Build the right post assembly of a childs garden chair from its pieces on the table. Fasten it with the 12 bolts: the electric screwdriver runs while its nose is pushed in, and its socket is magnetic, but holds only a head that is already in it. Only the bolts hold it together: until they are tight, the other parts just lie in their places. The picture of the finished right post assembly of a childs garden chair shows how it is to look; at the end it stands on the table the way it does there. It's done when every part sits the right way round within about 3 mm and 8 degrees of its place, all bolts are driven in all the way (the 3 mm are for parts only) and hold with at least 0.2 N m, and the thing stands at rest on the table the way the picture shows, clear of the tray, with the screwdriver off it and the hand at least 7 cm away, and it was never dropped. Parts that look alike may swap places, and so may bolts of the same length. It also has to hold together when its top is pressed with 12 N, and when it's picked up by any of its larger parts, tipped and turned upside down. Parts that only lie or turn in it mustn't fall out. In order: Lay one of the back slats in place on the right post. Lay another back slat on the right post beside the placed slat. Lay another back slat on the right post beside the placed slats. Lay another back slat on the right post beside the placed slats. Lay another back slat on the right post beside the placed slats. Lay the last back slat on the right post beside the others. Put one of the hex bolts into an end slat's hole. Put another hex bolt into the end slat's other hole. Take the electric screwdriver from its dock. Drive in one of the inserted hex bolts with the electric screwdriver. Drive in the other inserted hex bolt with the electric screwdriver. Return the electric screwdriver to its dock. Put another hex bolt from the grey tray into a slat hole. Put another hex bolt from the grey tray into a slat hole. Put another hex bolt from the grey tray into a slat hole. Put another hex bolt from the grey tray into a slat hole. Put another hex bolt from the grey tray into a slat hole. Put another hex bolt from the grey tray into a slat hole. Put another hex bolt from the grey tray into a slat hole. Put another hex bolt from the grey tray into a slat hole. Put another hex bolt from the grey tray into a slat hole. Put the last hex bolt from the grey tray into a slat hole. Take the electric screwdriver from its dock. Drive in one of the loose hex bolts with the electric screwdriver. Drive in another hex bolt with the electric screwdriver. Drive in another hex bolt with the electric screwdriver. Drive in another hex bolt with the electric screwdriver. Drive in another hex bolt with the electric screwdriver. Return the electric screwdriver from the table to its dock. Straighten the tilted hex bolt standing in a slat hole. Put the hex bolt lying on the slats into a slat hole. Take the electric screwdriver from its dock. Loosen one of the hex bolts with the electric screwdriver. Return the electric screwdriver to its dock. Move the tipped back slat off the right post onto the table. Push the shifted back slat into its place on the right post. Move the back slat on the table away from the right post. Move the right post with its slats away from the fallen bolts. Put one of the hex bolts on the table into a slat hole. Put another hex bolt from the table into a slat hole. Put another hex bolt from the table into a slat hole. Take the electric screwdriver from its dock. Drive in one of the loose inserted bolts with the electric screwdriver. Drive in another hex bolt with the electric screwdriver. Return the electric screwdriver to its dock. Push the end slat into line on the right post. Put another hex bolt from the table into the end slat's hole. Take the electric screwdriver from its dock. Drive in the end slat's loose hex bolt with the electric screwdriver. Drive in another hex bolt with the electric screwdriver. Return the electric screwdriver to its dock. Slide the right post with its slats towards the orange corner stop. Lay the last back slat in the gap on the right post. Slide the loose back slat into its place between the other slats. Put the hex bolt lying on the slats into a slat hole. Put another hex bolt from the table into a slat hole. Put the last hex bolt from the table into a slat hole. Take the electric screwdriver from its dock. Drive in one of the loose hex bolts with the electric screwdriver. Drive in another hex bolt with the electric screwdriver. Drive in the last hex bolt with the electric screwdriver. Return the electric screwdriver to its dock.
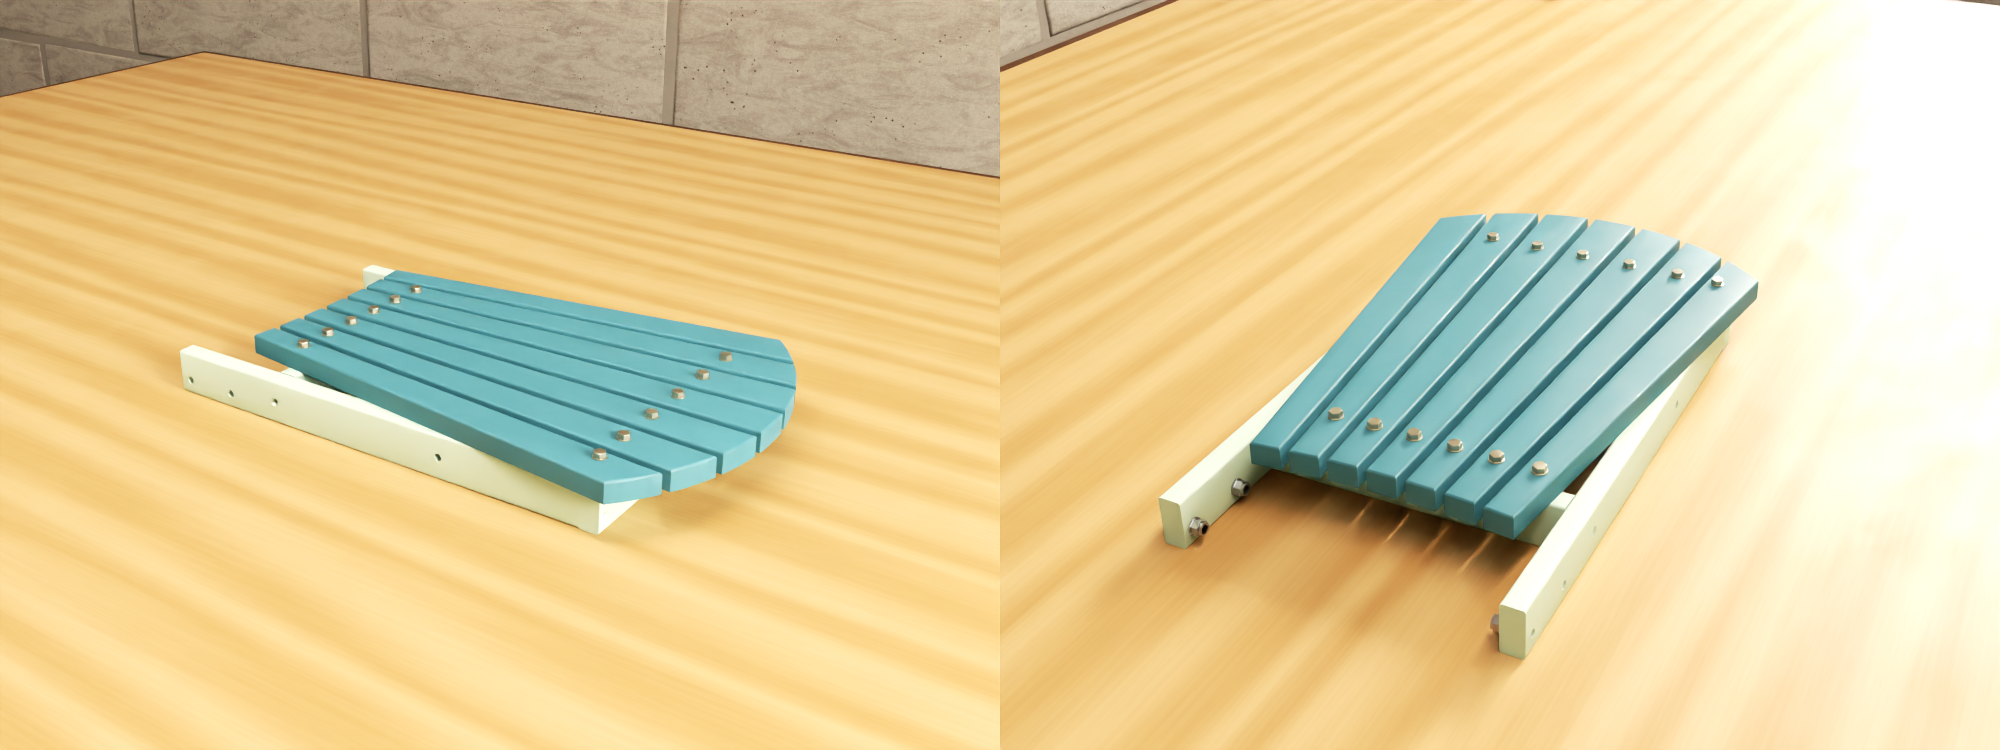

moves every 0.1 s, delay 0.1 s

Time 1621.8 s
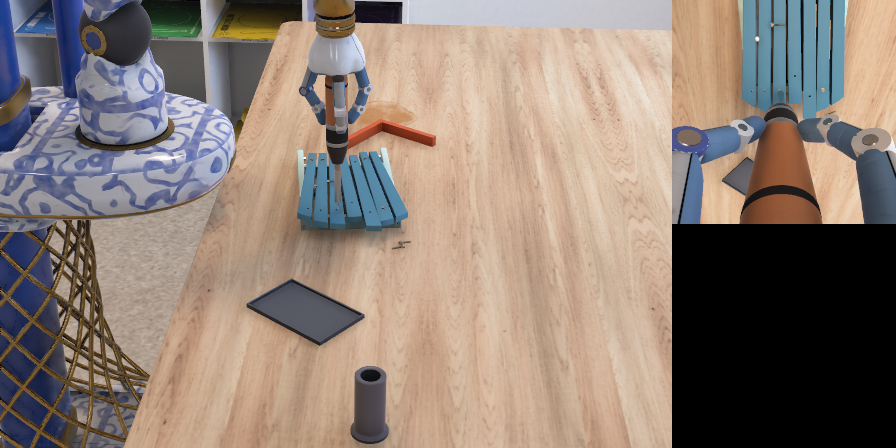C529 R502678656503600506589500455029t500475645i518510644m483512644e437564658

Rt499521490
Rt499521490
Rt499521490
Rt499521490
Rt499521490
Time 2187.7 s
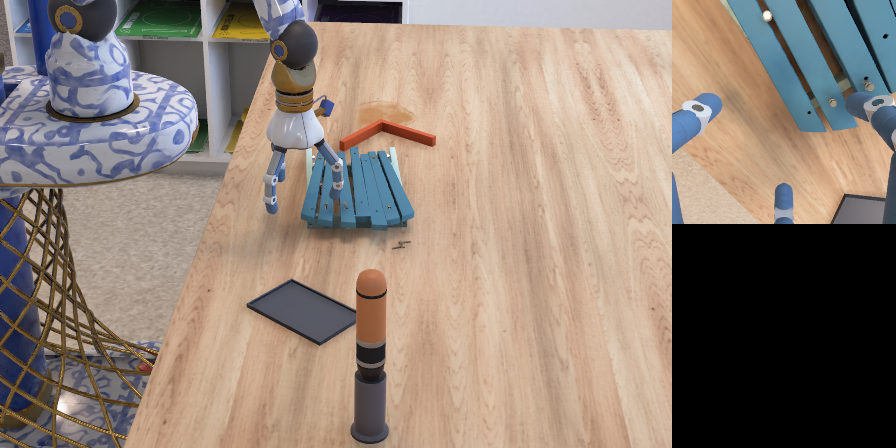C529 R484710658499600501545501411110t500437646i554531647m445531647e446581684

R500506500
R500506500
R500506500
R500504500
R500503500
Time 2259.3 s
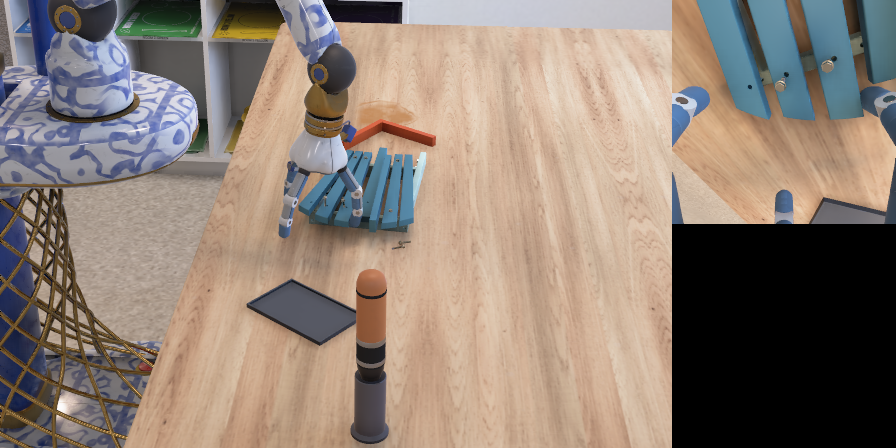C529 R490716649485599501548508413130t500427647i563536646m437536647e456592679

hold
hold
hold
hold
hold
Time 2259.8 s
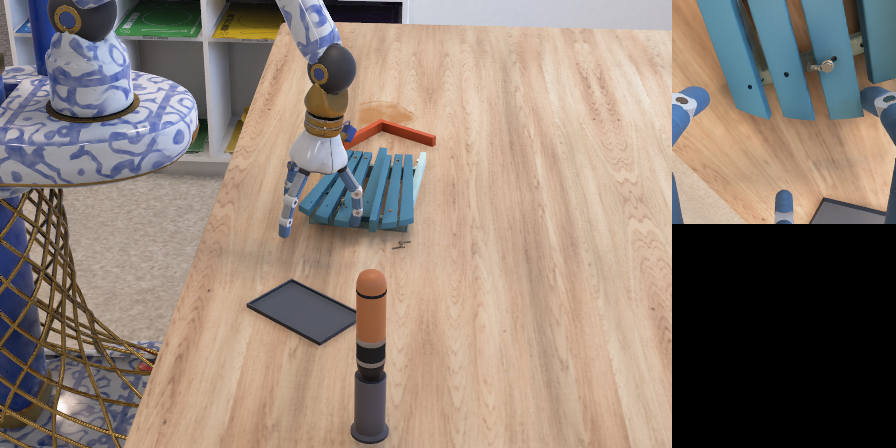C529 R490716649485599501548508413130t500427647i563536646m437536647e456592679

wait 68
R500499500
R500497500
R501496500
R501495500
R500494500
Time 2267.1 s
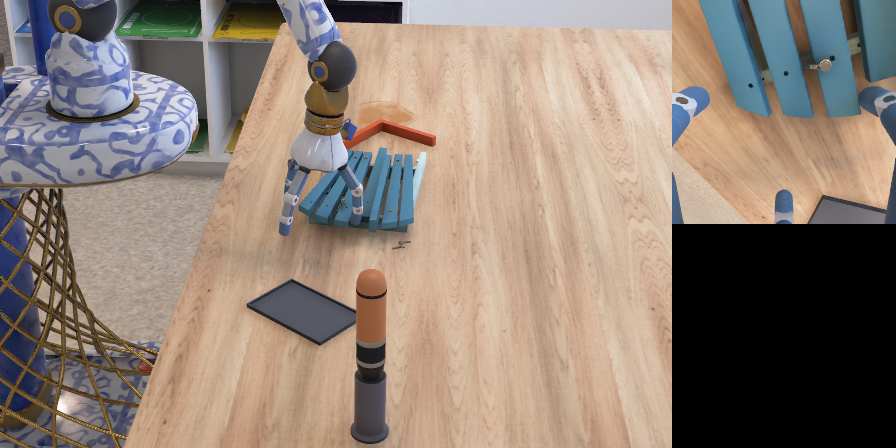C529 R490714649485599501548508413130t500427647i563536646m437536647e456591679

R499494500
R500494500
R500494500
R500494500
R500494501
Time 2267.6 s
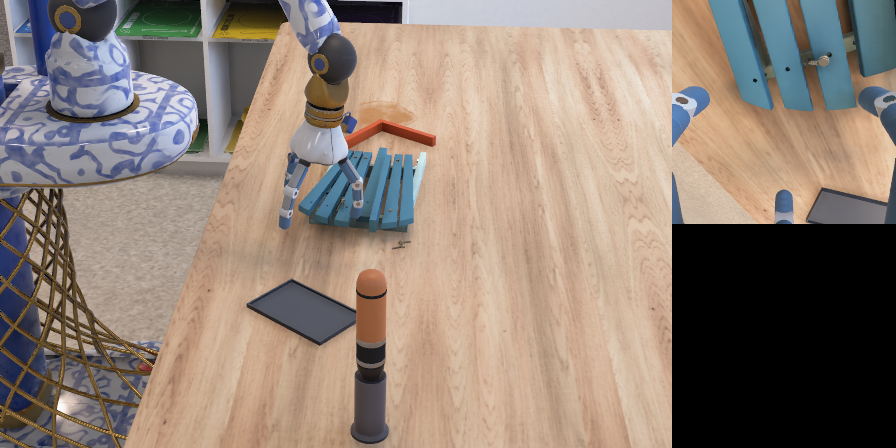C529 R490712649485599501548508413130t500427647i563536646m437536647e455589680

R500494501
R500494500
R500494499
R500493500
R500493500
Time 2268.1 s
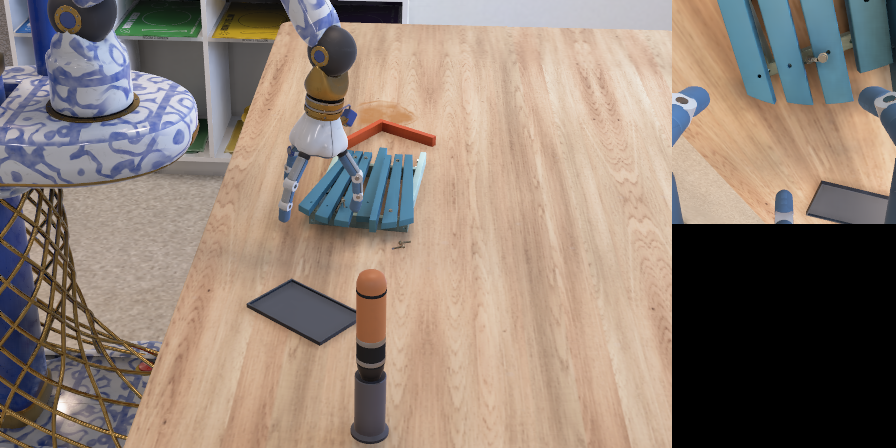C529 R490708649485599501548508413130t500427647i563536646m437536647e453587681

R500494500
R500495500
R500496500
hold
hold
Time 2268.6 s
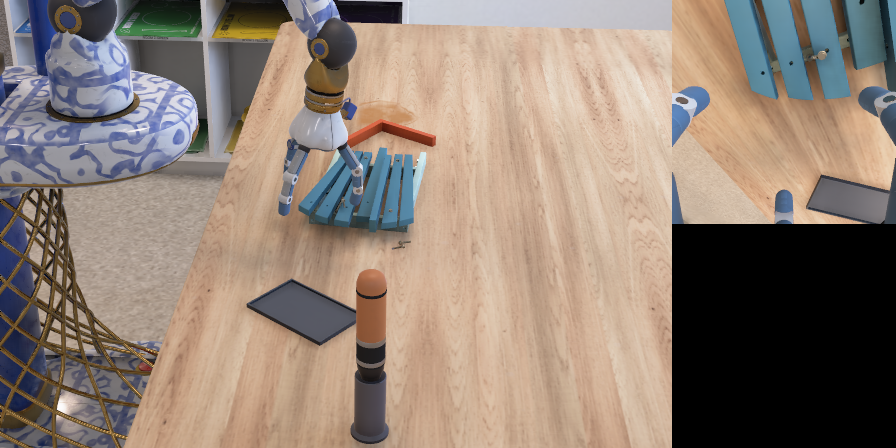C529 R490706649485599501548508413130t500427647i563536646m437536647e452586681

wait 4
R502497505500493499500t500494500i505503500m495503500
R506494512502482498500t500494501i508505501m492505500
R509492518503472497500t500493500i507504500
R510492519504467497500t500496500
R511491521504466498500
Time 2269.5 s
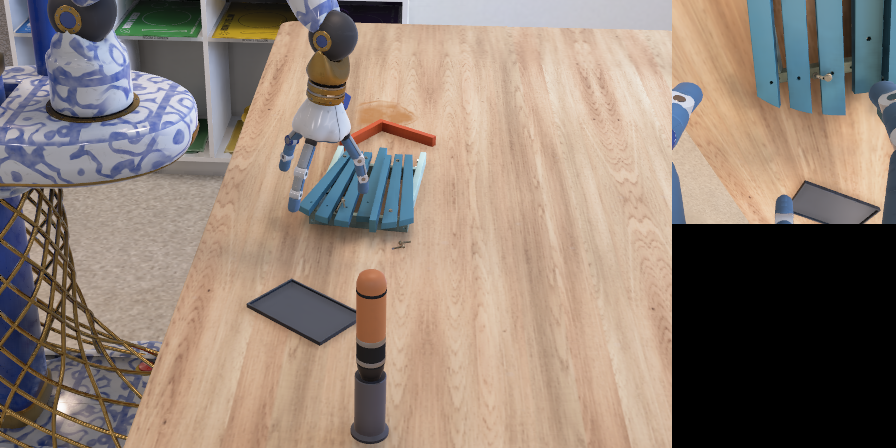C529 R492704653488599500567509426142t500421647i571541647m429541647e450584682

R511490521504466498500
R511490521503466497500
R510490521503465497500
R511490521503465497500
R511490521502465497500
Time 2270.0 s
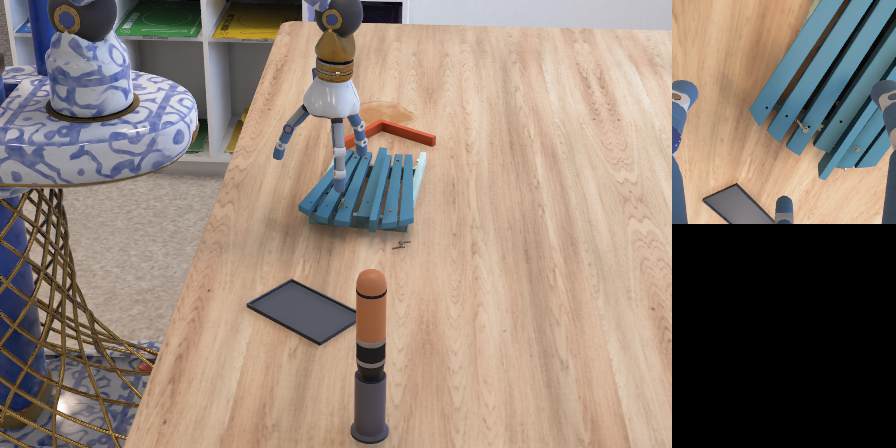C529 R498699665492600500599508487142t500418647i571541646m429541647e445580683

R511490522502466497500
R511491522502466498500
R511491521501466498500
R511491521501467497500
R510491519501470497500
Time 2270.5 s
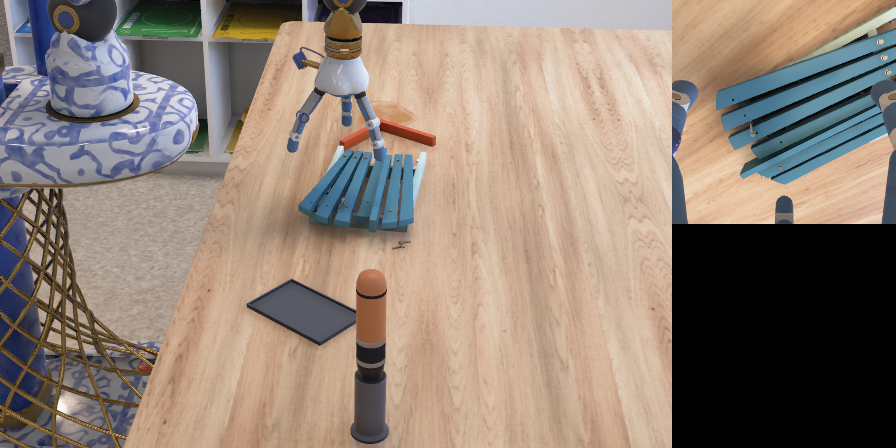C529 R503694677497600499588503547142t500418647i571541646m429541647e442578684

R508493516500474498500
R505495510500482499500
R502497505
hold
hold
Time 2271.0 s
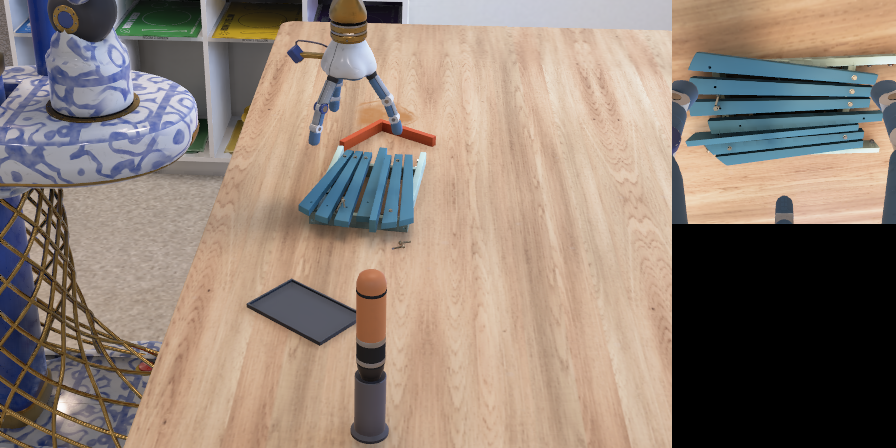C529 R506691683500600499568501573142t500418647i571541646m429541647e442578684

hold
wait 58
B500498500
B502492500
B504481500
B507469500
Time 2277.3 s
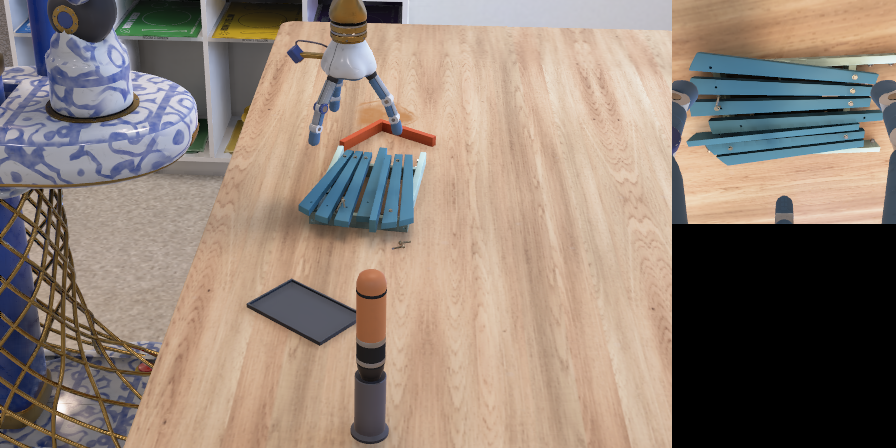C529 R506691681500600499568501573142t500418647i571541646m429541647e442578680

B509459500
B511450500
B512443500
R500500499 B514437500
B515434500
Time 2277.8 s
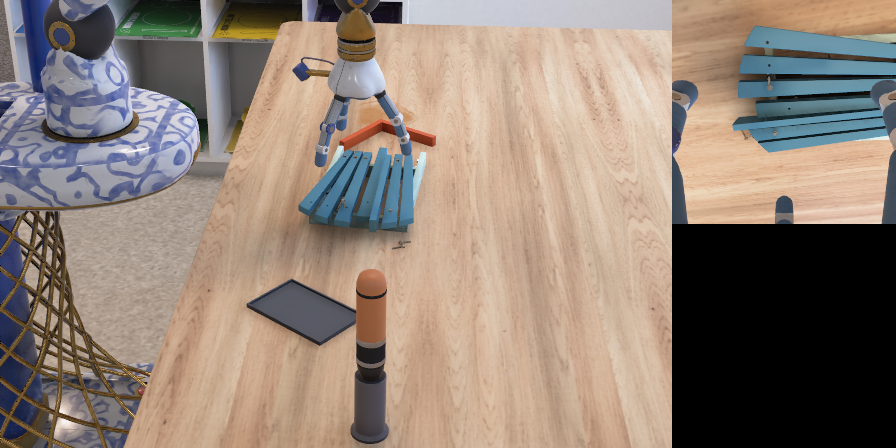C529 R509691659500600499568501573142t500418647i571541646m429541647e445578660

B515432501
B514434500
B513438500
B512443500
B511450500
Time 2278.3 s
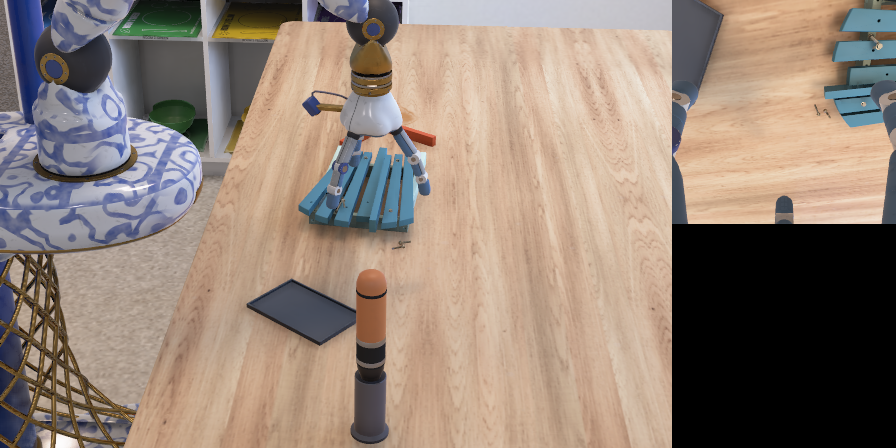C529 R514691625500600500568500573142t500418647i571541646m429541647e450578626

B509460500
B507471500
B504482500
hold
hold
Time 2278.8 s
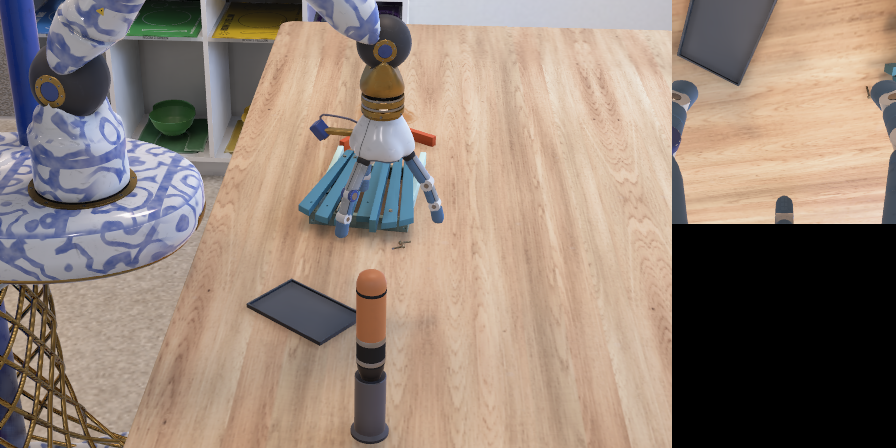C529 R517691605500600500568500573142t500418647i571541646m429541647e453578606

hold
hold
hold
hold
hold
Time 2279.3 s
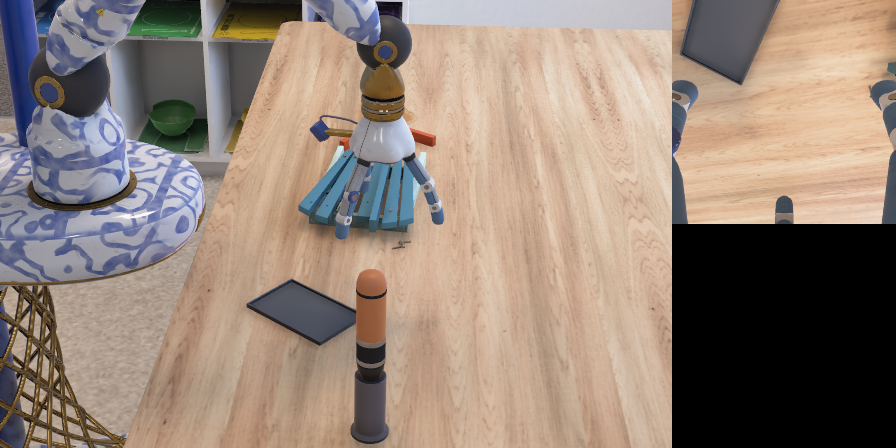C529 R517691605500600500568501573142t500418647i571541646m429541647e453578606

hold
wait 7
Rt500501500i498499500m501499500
R500493498500498500500t500505500i495497500m505497500
R499484496500495500500t500506500i494497500m505497500
R499474493500491500500t500510500i492495500m508495500
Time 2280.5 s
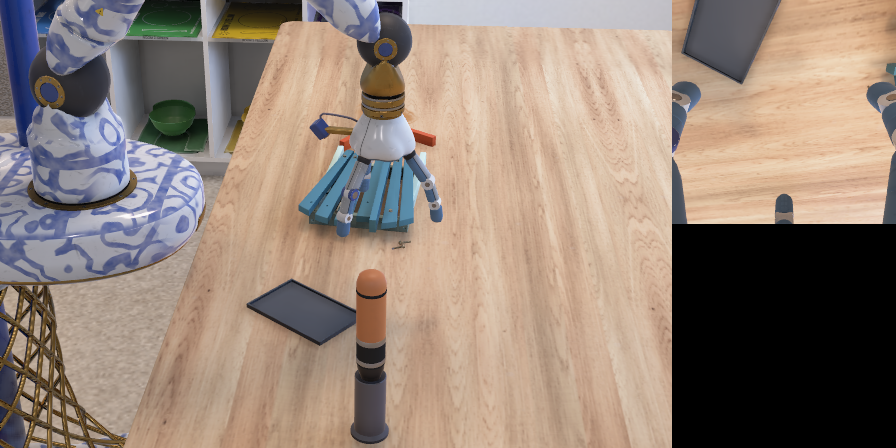C529 R517688605500600499566500575138t500423647i566538647m433539647e451577606

R498468491500488500500t500509500i495497500m504498500
R499461488500486500500t500508500i493496500m507496500
R499455486500485500500t500506500m509495500
R498455480500484501500t500506500i492495500m509495500
R496459473500483501500t500506499i490494500m509495499
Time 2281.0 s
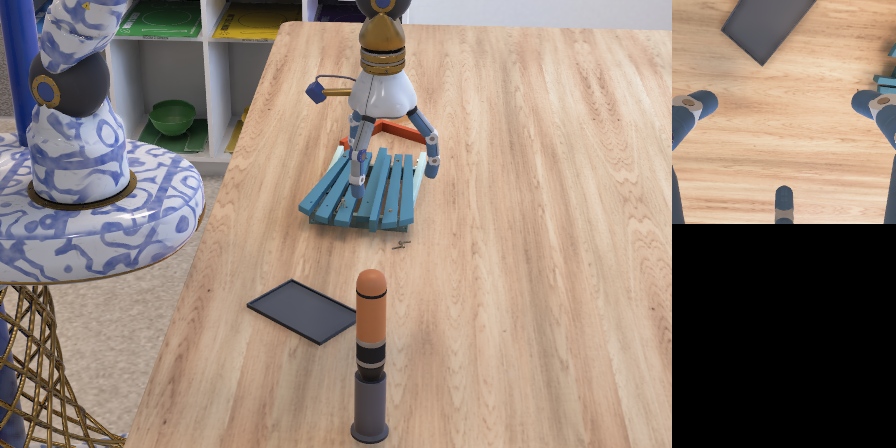C529 R517670599501600499548500588115t500435647i558533647m444533647e444572606

R495469463500483501500t500506499i490494500m509495499
R495482455500483501500t500506500i490494500m509494500
R495493450500483500500t500506500i496498500m504497500
R494499447500482500500t500507500i496498500m504497500
R494500447500482500500t500508500i496498500m504498500
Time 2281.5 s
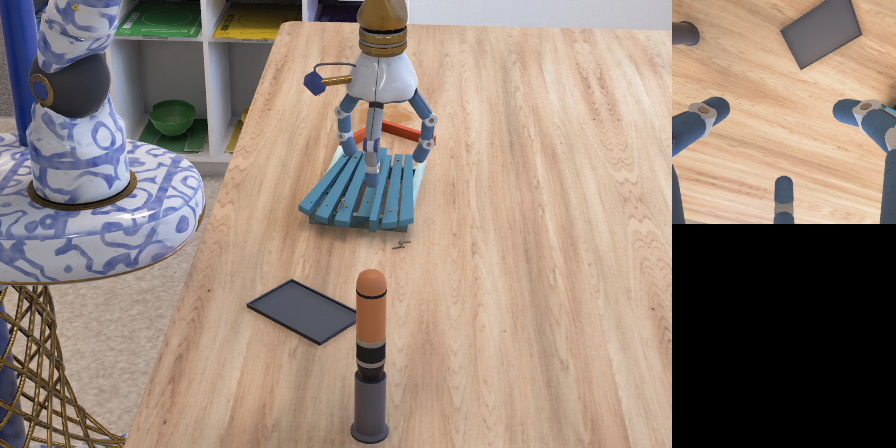C529 R515658575500600500515500599090t500446646i545526647m455526647e440573598

R494501448499483500500t500500501i494497500m506497500
R494501449499485500500t500510499i482490497m518490497
R494500449499488500500t500519497i473484493m527484493
R494501452500492500500t500502500i504502501m496502501
R494502456
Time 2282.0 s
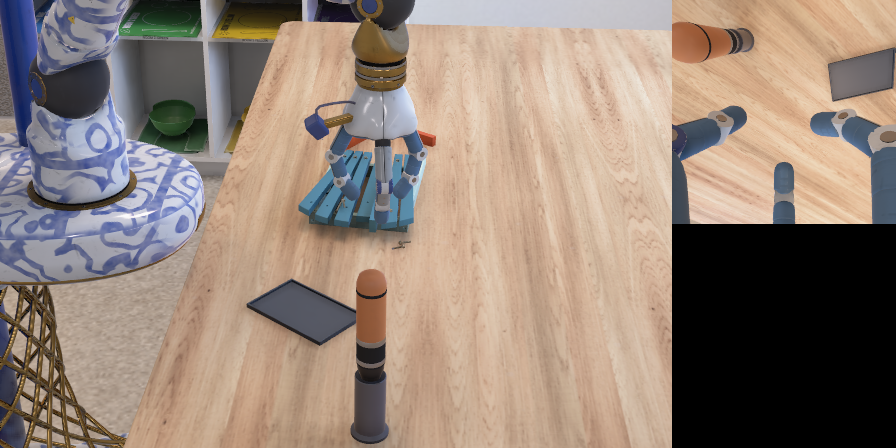C529 R513659551500600500491500600047t500461645i524514643m476514643e442578588

R495502462i517510503m483510503
R496502465t500497500i507504500
R497502469
R497502473
R497502478
